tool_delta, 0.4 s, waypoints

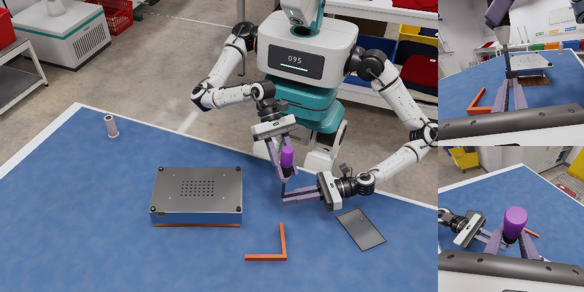R 165 862 755, 26 70 -66, -94 1 -35, 36. L 172 1003 769, -99 15 -8, -8 0 100, 11. Base. Camera 1111, -3 70 72, 100 5 0

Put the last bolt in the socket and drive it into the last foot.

R504500494500500500465 L499500494500500500509 B500500500
